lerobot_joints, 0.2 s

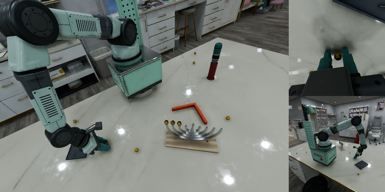R joints 59 62 4 101 13 39 18, 257 -334 777, -2 40 -92, -100 -6 0, 27. Camera 637 -253 1330, -67 29 -68, 51 84 -15
{"j1.pos": 59.4, "j2.pos": 61.9, "j3.pos": 3.9, "j4.pos": 100.7, "j5.pos": 12.8, "j6.pos": 38.7, "j7.pos": 18.4, "grip.pos": 29}

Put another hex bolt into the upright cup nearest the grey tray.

{"j1.pos": 59.5, "j2.pos": 60.5, "j3.pos": 3.8, "j4.pos": 101.0, "j5.pos": 12.7, "j6.pos": 39.9, "j7.pos": 18.5, "grip.pos": 29}
